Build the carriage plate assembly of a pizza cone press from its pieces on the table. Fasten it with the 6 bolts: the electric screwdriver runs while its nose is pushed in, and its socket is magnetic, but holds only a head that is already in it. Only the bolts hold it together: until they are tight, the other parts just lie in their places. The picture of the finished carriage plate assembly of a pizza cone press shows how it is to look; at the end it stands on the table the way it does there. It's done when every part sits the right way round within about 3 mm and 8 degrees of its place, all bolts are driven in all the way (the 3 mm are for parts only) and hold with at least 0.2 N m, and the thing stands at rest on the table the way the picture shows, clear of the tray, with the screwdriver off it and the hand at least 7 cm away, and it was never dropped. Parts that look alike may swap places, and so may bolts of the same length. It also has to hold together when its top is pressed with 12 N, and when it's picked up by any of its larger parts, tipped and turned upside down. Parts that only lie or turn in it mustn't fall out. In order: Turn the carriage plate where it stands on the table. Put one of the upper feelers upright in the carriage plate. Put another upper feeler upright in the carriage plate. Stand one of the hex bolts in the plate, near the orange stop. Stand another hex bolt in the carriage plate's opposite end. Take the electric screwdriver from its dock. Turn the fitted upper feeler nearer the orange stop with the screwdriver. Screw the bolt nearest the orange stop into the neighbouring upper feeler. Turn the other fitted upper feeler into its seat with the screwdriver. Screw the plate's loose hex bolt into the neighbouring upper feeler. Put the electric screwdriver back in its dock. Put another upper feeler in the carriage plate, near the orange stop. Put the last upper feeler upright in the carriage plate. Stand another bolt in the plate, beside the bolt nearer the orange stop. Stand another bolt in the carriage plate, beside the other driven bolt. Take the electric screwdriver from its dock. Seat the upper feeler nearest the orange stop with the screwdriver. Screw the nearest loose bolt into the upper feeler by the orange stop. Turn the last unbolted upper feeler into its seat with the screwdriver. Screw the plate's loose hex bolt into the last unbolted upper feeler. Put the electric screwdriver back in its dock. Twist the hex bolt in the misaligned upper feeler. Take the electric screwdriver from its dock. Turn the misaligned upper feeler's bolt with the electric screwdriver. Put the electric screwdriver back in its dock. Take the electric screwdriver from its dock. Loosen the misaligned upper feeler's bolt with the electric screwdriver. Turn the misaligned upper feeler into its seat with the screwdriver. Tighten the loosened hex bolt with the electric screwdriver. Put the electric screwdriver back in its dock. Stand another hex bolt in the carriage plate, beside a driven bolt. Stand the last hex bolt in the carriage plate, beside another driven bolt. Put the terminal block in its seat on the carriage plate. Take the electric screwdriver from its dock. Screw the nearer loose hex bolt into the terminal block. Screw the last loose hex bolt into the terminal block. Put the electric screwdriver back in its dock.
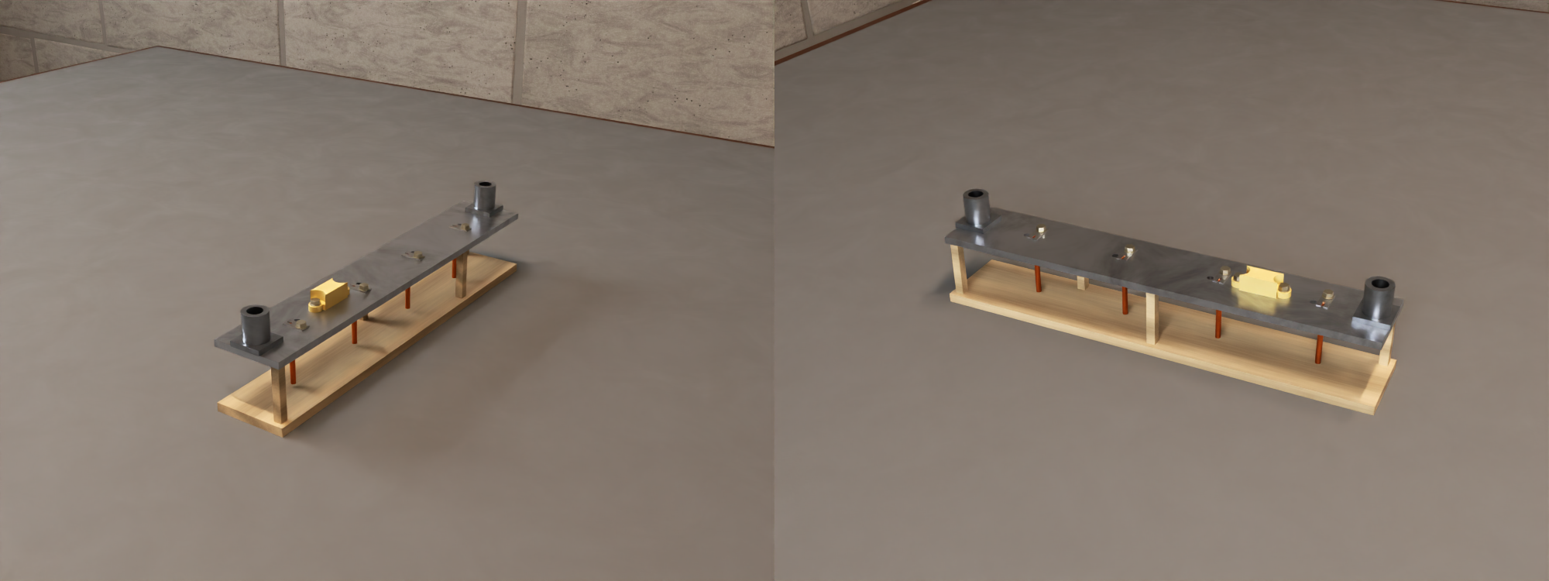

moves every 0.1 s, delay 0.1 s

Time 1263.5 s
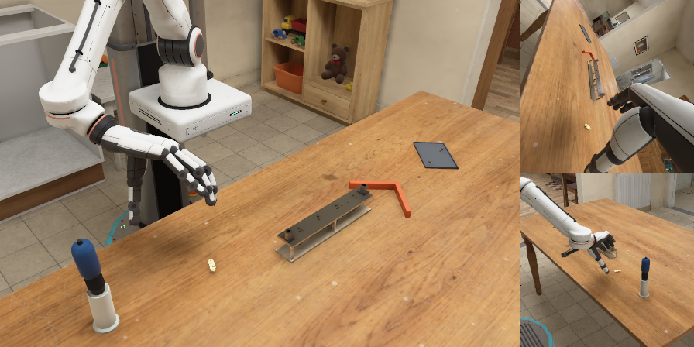C534 R456647438526585455596477514136t522484675i530649677m506649678r482650673l461642648e427542540

R483502488483505497500
R484501487483505499500
R485501487483506500500
R485501488483506501500
